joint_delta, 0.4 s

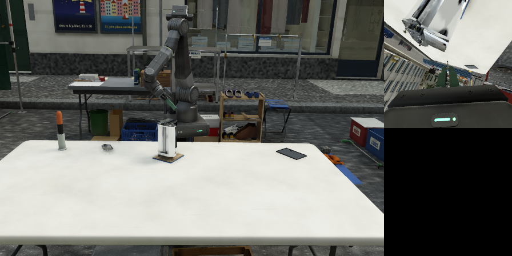R joints 50 20 106 60 70 27, 387 -158 1020, 63 53 -57, -78 46 -44, 6. Torso joints 445. Base. Camera 2240 -551 1518, -92 25 -31, 25 97 2

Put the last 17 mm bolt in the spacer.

R576511494539506590494 B500500500
